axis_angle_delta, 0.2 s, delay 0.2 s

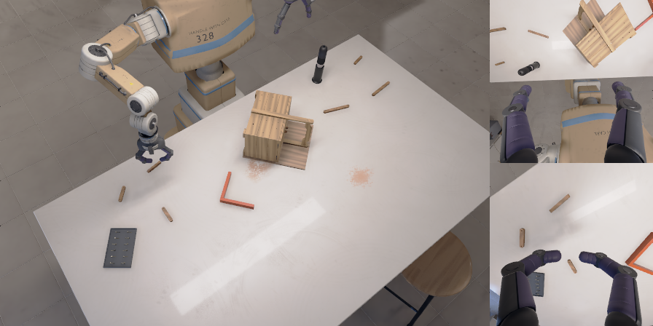R 389 -478 906, 1 0 -100, 48 88 0, 25, tips 0 -23 130, 0 19 130. L 373 140 1224, 4 -1 -100, 0 -100 1, 126, tips 0 75 146, 0 -74 147. Base. Camera 1227 -704 2135, -44 33 -84, 59 81 0

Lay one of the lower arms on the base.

right position: -2.1 -8.6 -4.7; rotation: -0.04 -0.01 -1.00 7.1; gripper: 1.9; thumb: 0.0 0.3 0.0; index: 0.0 0.0 0.1
left position: 0.0 0.0 0.0; rotation: -0.83 0.53 0.18 0.1
base: 0.0 0.0 0.0
